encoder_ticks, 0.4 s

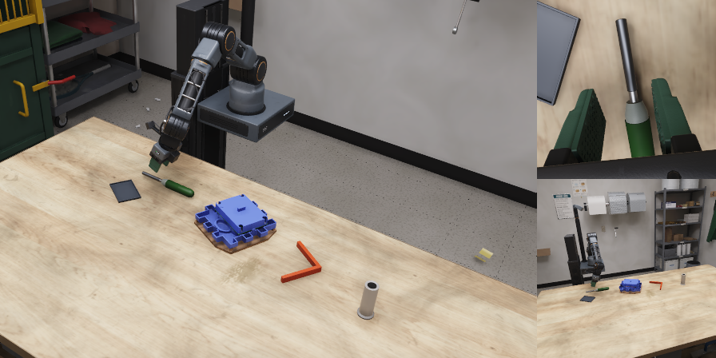R joints 85 45 92 -33 50 118, 28 -502 845, -41 0 -91, 0 100 0, 42. Torso joints 480. Base. Camera 1179 -1848 1964, -39 74 -55, 85 51 8
3012,2563,3094,1674,2617,3394,42,480,0,0,2048

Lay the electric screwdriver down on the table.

3036,2555,3100,1667,2612,3375,42,480,0,0,2048
